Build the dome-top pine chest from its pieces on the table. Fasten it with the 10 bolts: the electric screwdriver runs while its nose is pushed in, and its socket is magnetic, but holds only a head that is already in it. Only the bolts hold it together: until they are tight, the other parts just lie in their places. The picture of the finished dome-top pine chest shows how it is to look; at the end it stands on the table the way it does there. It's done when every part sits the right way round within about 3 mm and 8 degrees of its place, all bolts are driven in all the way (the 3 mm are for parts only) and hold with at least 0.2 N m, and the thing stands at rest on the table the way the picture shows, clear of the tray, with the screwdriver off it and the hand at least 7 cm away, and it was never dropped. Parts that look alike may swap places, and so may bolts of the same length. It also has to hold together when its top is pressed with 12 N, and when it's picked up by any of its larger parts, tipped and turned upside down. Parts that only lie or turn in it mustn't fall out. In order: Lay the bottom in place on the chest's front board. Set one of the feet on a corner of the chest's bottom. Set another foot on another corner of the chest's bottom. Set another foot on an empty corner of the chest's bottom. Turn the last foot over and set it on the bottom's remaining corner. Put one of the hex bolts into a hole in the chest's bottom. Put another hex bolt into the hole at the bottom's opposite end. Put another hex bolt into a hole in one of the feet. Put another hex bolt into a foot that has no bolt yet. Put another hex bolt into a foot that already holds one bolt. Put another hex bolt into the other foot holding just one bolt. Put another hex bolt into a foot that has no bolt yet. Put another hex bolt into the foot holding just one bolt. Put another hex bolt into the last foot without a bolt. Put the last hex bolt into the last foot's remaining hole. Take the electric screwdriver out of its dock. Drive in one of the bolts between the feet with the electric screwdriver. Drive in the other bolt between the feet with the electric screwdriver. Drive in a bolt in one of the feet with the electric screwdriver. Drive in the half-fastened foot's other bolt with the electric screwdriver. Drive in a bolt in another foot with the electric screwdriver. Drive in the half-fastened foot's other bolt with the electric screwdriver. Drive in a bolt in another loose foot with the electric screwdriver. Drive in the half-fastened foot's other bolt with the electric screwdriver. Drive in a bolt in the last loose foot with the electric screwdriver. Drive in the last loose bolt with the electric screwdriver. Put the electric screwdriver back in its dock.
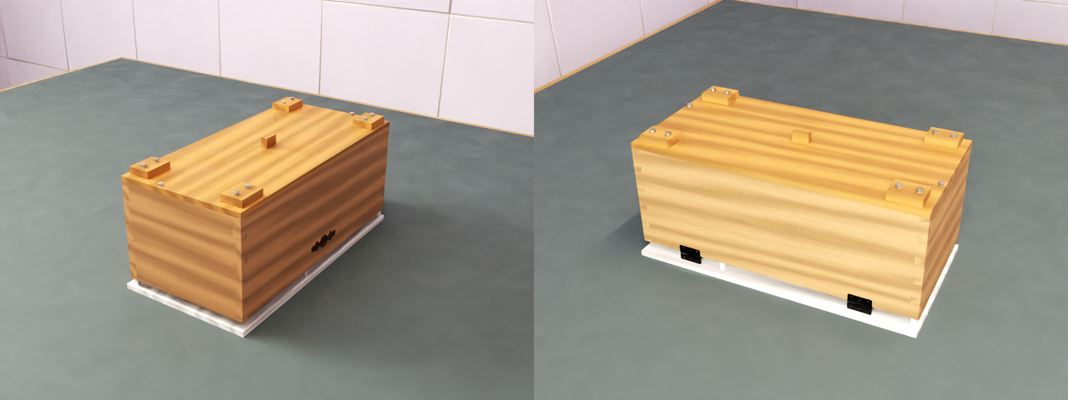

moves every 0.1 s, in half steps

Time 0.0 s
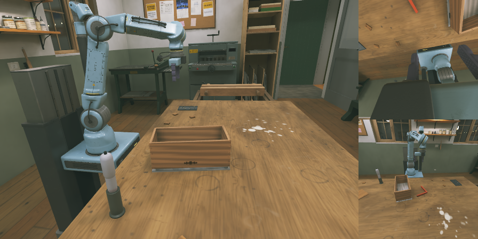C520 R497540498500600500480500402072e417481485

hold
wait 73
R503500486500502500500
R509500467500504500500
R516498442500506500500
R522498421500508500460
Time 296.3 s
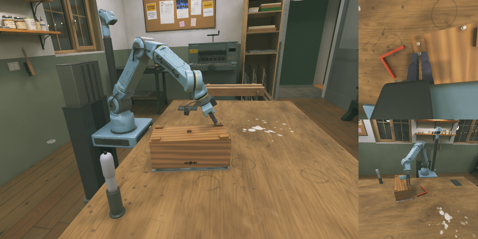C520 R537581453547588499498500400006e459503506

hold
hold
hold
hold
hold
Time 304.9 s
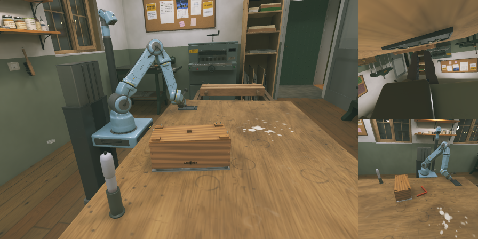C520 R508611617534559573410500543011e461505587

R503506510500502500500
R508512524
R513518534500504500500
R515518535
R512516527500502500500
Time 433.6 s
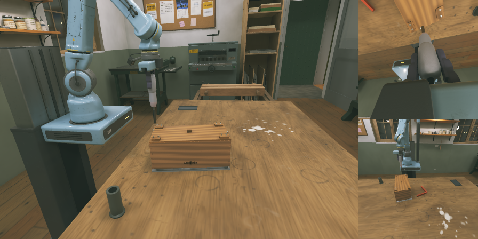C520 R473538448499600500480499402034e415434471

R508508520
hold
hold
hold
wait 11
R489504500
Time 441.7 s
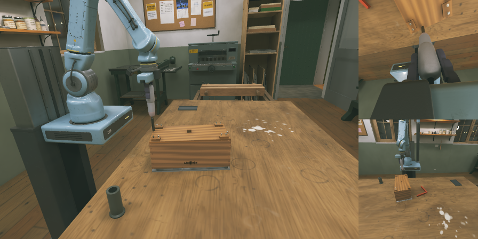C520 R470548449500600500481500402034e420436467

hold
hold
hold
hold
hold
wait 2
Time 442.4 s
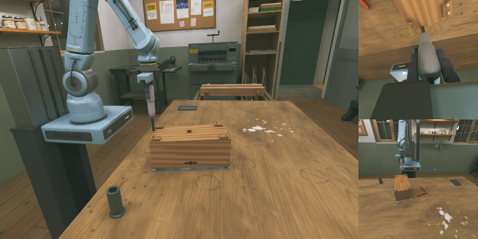C520 R470548449500600500480500402034e420436467

hold
hold
hold
R500504500
R500488500
R506470500
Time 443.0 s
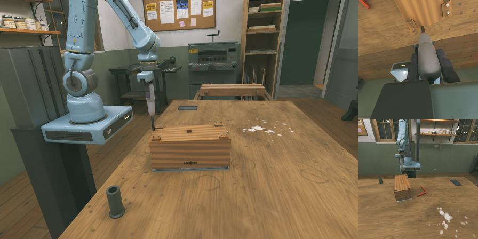C520 R470547449499600500480500402034e419435467

R533458497
R564452493
R587456488
R596460487
R600468482
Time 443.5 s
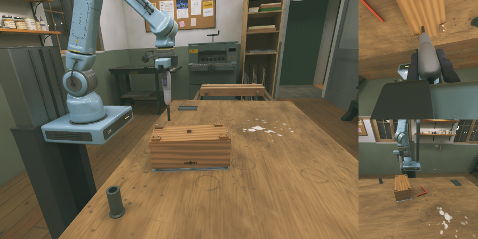C520 R488536447500600500480500402034e425437467

R605476478
R604486475
R604492475
R603498477
R604502481
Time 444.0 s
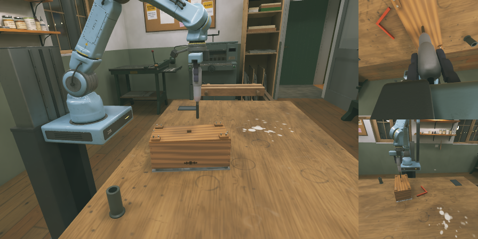C520 R519533441499600500481500402034e446448464

R601508485
R597514483
R589520482
R577524485
R557522488
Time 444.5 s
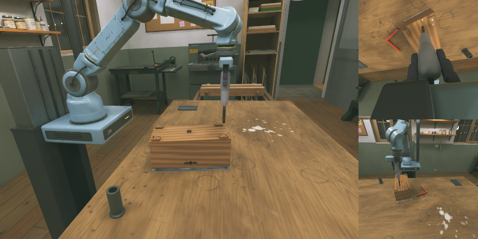C520 R544538437499600500481500402034e466466460

R537520492
R517510495
hold
R500498500
hold
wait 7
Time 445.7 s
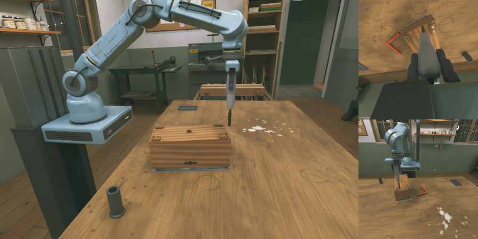C520 R547540436500600500480500402034e471471458

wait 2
R496504501
R487516500
R487524500
R492526497
R498522499
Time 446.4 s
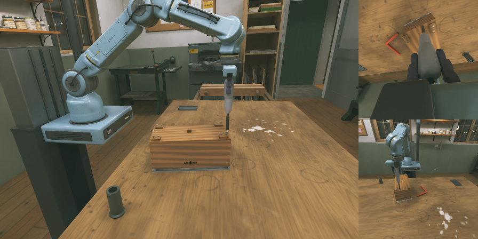C520 R545545436500600500481500402034e470470458

R500518500
R500516500
hold
hold
hold
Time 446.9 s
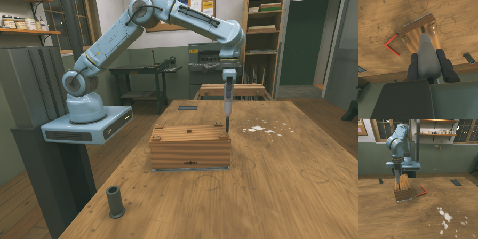C520 R545547436500600500480500402034e471471458

R500508500
hold
hold
R500508500
hold
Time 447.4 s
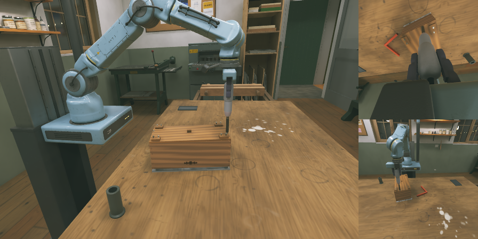C520 R545547436500600500480500402034e471471458

hold
hold
Re499502491
hold
hold
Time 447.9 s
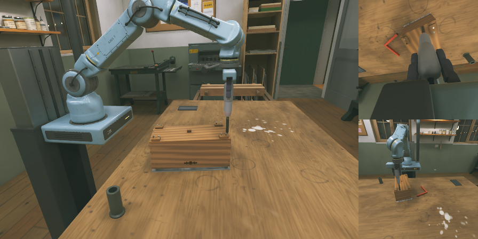C520 R545547436500600500481500402034e470471457

R500508500
hold
hold
R500508500
R500510500
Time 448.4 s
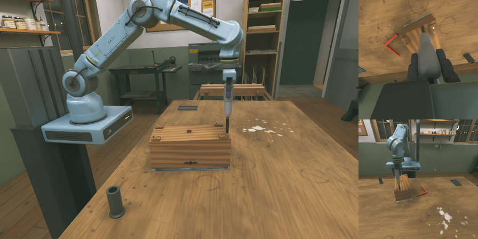C520 R545547436500600499480500402034e470471457

hold
hold
hold
hold
hold
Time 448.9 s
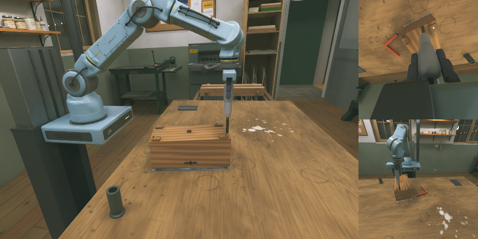C520 R545548436500600499480499402034e470471457

R500510500
hold
R500508500
hold
R500508500
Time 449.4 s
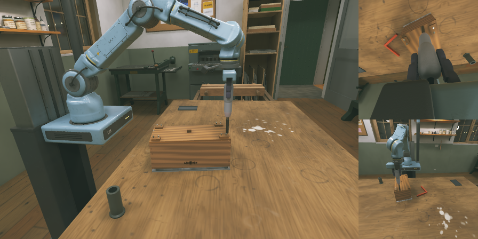C520 R545548436500600499480499402034e470471457

R500510500
hold
hold
hold
hold
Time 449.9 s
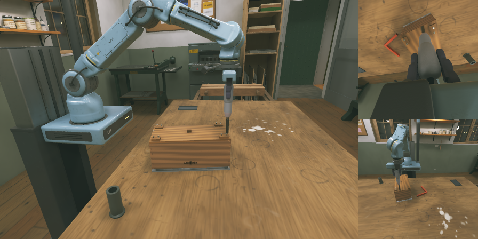C520 R545548436500600499480499402034e471471457

hold
hold
R500510500
hold
hold
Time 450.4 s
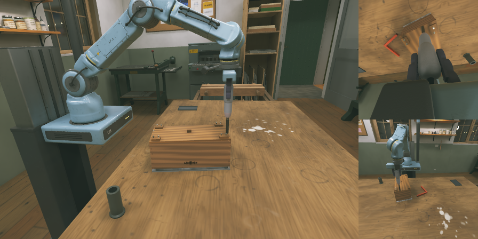C520 R545548436500600499480499402034e471471457

hold
hold
hold
R500510500
hold
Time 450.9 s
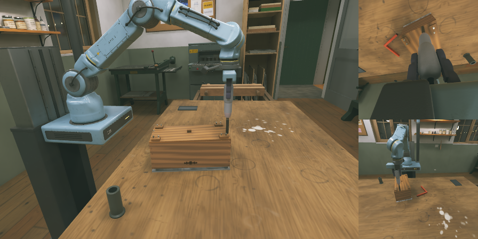C520 R545548436500600499480499402034e471471457

hold
hold
hold
hold
hold
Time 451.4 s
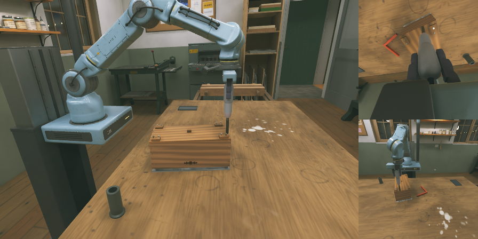C520 R545549436500600499481499402034e471471457

Re499500485
hold
hold
hold
R500508500
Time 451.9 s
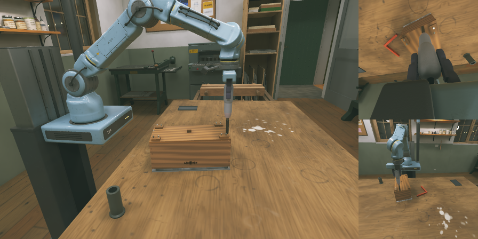C520 R545549436500600499480499402034e470471456

hold
hold
hold
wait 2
R500504500
R500488500
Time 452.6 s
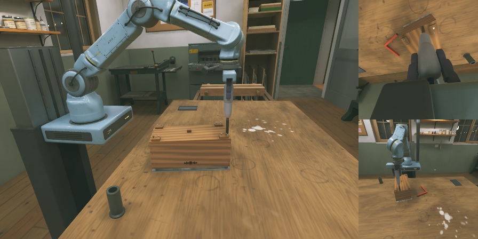C520 R545548436500600500480500402034e470471456

R498468495
R483452477
R470446458
R470464458
R481484474
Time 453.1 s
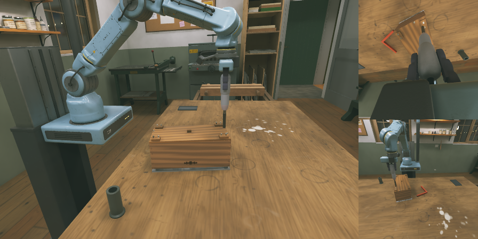C520 R540538428500600500480500402034e465466453

R491494488
hold
hold
hold
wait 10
R497502501
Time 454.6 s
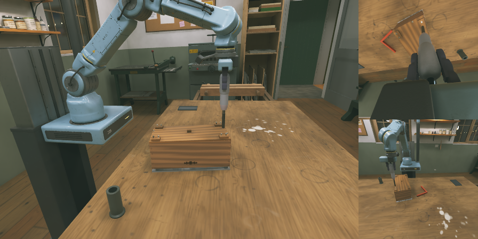C520 R539538427500600500480500402034e464465452

R493512502
R489520502
R491524501
R496524501
R500520500
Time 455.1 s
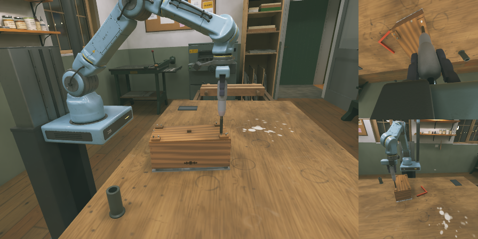C520 R537544428500600500480500402034e464465452

R500514500
R499514502
hold
hold
hold
